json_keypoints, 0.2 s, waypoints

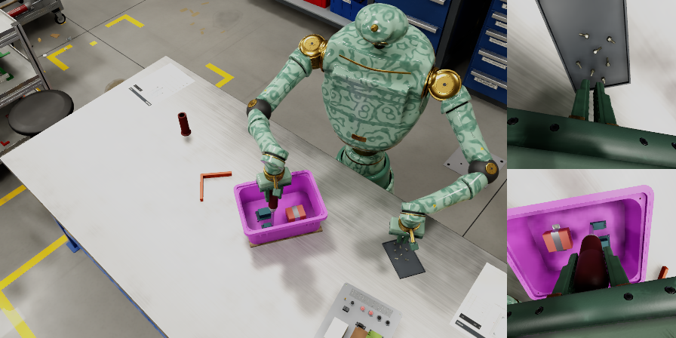R 580 -165 197, 3 -4 -100, 70 -71 5, 35. L 452 281 41, -12 -3 -99, 26 -96 0, 8. Base. Camera 1448 301 1521, -55 -34 -76, -47 88 -6
{"right": {"points": [577.0, -160.1, 317.2, 560.7, -145.4, 196.1, 599.3, -184.1, 198.6]}, "left": {"points": [466.3, 284.6, 159.8, 455.7, 267.7, 40.6, 448.3, 294.8, 40.8]}, "base": [0.0, 0.0, 0.000]}

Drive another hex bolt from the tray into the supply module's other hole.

{"right": {"points": [576.3, -159.9, 318.5, 565.1, -149.6, 197.7, 594.8, -179.5, 199.7]}, "left": {"points": [466.0, 284.7, 160.2, 455.7, 267.3, 41.0, 448.0, 295.3, 41.1]}}
